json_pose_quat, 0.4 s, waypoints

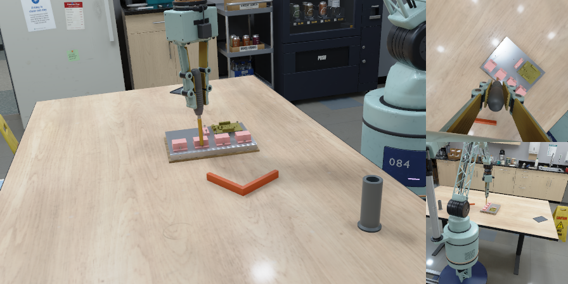R 390 -538 177, 0 0 -100, -93 37 0, 31. Base. Camera 1488 57 550, -83 -42 -38, -43 90 -6
{"arm": {"position": [0.390, -0.538, 0.177], "rotation": [0.001, -0.563, 0.827, -0.002], "gripper": 0.031}, "base": [0.000, 0.000, 0.000]}

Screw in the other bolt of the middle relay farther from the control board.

{"arm": {"position": [0.390, -0.538, 0.170], "rotation": [0.001, -0.563, 0.827, -0.001], "gripper": 0.000}}
